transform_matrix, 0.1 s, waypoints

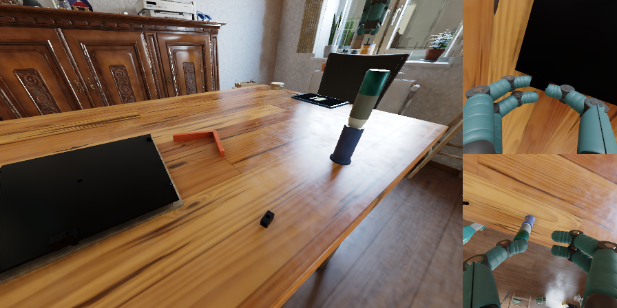R 582 -304 1022, 0 0 -100, 80 -59 0, 32, tips 0 -25 129, 12 24 131, -12 23 130. L 484 469 803, 0 0 -100, -70 -72 0, 12, tips 0 15 132, 12 -19 134, -12 -9 130. Base. Camera 193 -6 1000, 84 -6 -54, -7 -100 0
right matrix: 0.594 0.805 -0.004 0.582 0.805 -0.594 -0.001 -0.304 -0.003 -0.002 -1.000 1.022; gripper: 0.032; thumb: 0.000 -0.025 0.129; index: 0.012 0.024 0.131; middle: -0.012 0.023 0.130
left matrix: 0.717 -0.697 0.002 0.484 -0.697 -0.717 0.003 0.469 0.000 -0.004 -1.000 0.803; gripper: 0.012; thumb: 0.000 0.015 0.132; index: 0.012 -0.019 0.134; middle: -0.012 -0.009 0.130
base: 0.000 0.000 0.000

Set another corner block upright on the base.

right matrix: 0.600 0.800 -0.001 0.582 0.800 -0.600 -0.004 -0.304 -0.003 0.002 -1.000 1.021; gripper: 0.033; thumb: 0.000 -0.026 0.129
left matrix: 0.717 -0.697 0.002 0.484 -0.697 -0.717 0.003 0.469 0.000 -0.004 -1.000 0.791; gripper: 0.000; thumb: 0.000 0.010 0.129; index: 0.012 -0.009 0.130
